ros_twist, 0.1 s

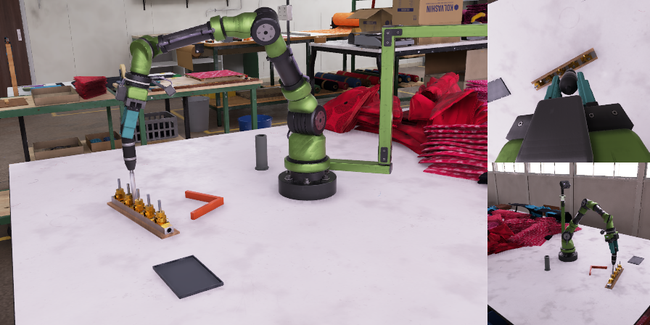R 292 -405 228, 20 -23 -95, -76 -65 0, 33. Camera 1451 399 540, -89 -36 -29, -37 93 -4

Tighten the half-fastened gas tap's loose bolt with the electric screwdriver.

twist: {linear: {x: 0.000, y: 0.000, z: 0.000}, angular: {x: 0.00, y: 0.00, z: 0.00}}
gripper: {position: 0.000}
